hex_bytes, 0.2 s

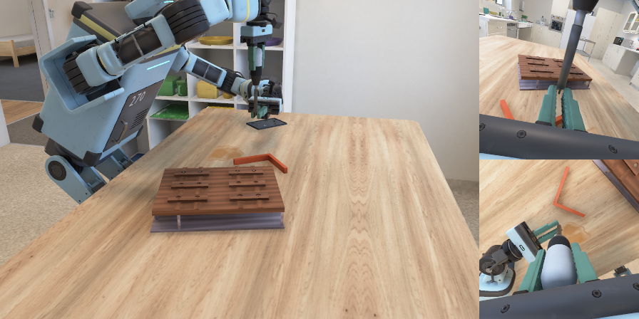R 51 215 1313, 0 100 0, -57 0 -82, 36. L 53 379 1322, -34 8 -94, -94 0 34, 10. Base. Camera 1286, 0 38 93, 100 1 0

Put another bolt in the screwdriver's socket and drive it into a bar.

7F77FD7FA800800800FEA800800800800800800D04800800800
